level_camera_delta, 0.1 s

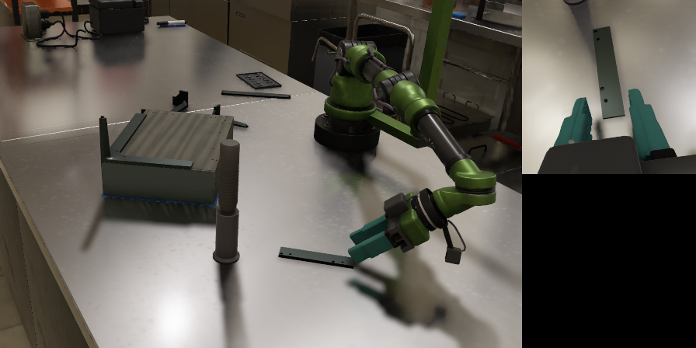R 201 563 872, -75 64 15, 19 0 98, 40. Camera 604, 2 44 90, 100 -5 0

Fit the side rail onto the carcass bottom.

R494506502
